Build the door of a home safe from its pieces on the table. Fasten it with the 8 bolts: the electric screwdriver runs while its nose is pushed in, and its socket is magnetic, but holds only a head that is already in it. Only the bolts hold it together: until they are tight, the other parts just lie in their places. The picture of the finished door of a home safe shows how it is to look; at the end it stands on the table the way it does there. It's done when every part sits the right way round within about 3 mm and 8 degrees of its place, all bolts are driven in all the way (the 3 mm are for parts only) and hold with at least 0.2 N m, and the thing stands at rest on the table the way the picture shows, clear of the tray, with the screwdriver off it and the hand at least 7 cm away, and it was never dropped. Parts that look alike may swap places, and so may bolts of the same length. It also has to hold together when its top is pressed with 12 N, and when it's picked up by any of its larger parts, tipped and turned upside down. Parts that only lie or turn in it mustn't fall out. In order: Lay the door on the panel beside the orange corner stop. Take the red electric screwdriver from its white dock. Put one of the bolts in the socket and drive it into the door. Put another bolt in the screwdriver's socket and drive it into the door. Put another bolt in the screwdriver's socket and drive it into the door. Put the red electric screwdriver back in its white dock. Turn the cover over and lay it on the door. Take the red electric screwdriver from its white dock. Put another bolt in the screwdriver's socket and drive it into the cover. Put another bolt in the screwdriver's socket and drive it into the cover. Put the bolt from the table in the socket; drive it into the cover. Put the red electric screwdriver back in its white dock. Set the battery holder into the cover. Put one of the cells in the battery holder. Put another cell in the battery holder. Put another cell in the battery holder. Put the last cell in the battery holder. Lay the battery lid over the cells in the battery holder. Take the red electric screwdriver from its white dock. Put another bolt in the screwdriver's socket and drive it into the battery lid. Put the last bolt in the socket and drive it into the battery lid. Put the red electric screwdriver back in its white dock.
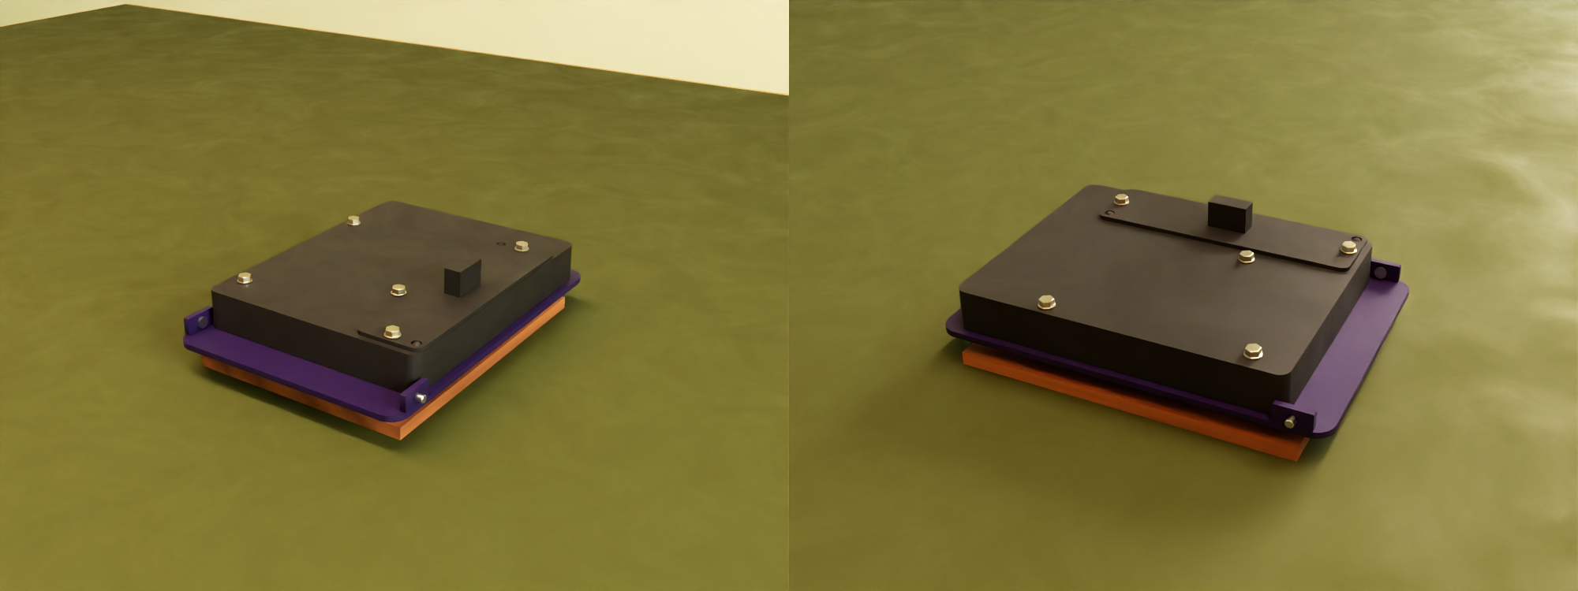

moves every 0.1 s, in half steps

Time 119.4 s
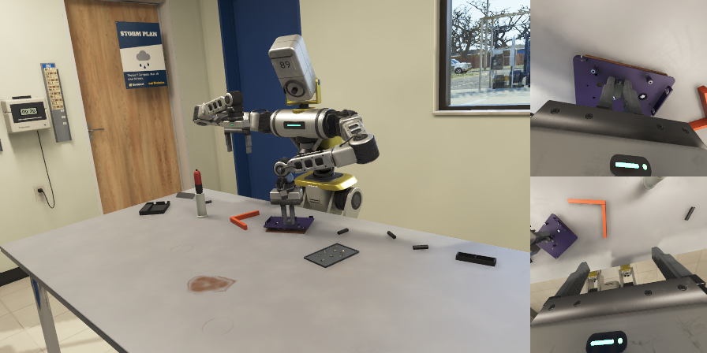C514 R468574668500600499429501570110e426537724 L512635606502600505406500533016e577565578

L500500500500502500500
hold
L500498500502498500500
hold
L500496500500500500500
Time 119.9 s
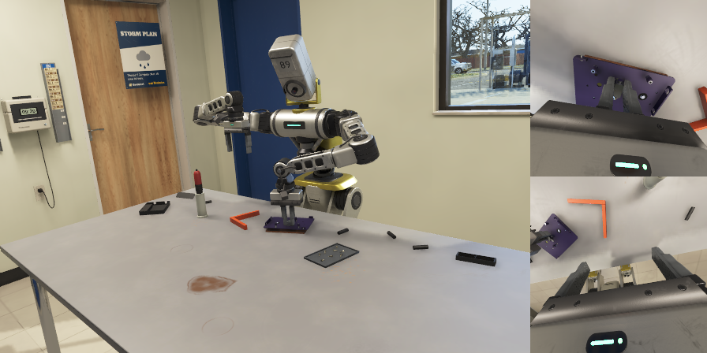C514 R468574668500600499429501570110e426537724 L512636606502600505406500533016e577565578

L500498500500502500500
hold
L500500500
L500500500
L500502500
hold
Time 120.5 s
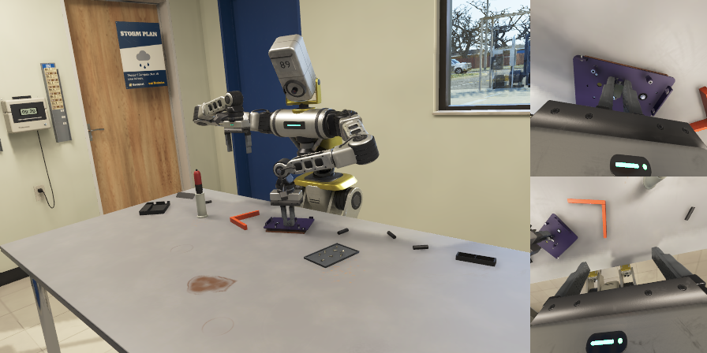C514 R468574668500600499429501570110e426537724 L512636606502600505406501534016e577565579

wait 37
L498500504
L496500510
L491498526
L486498545
L481498555
L481498557
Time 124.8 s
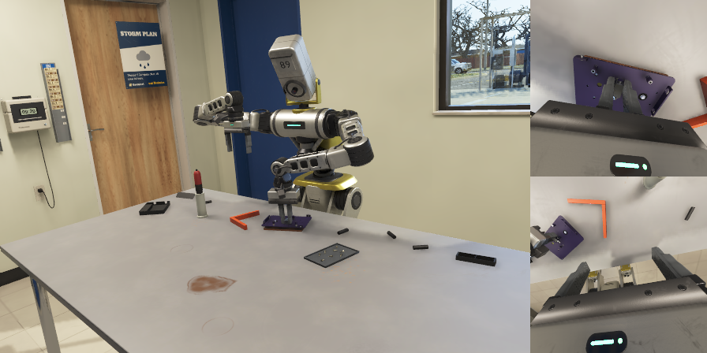C514 R468574668500600499429501570110e426537724 L510636614503600505406501534016e571567579

L484500549
L490500535
L493500520e482498503
hold
hold
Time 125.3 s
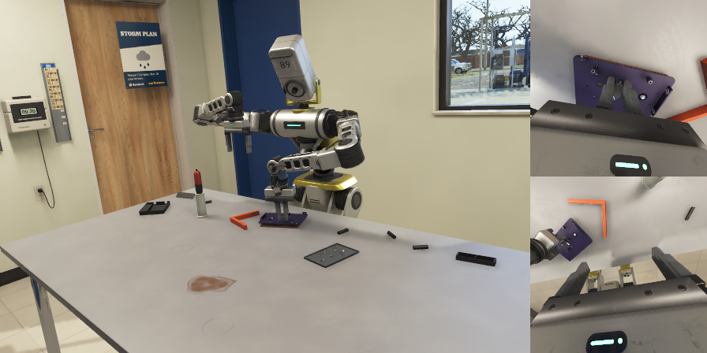C514 R468574668500600499429501570110e426537724 L507636621503600505406501534016e565568580

hold
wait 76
R504500500500502498500
R510500498498506492500
R516502493497510486500
R524502491495514480500
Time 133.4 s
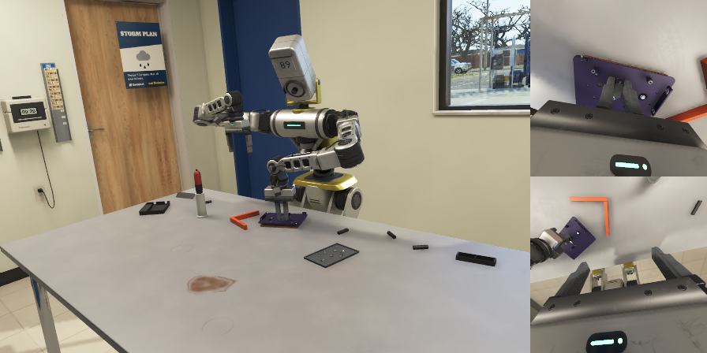C514 R470574667505600498432505573110e425538724 L507636621503600505406501534016e565568580

R529498489495518476500
R535496486495522470500
R541492482496528464500e499510514
R545486480496532458500
R547476476496536452500
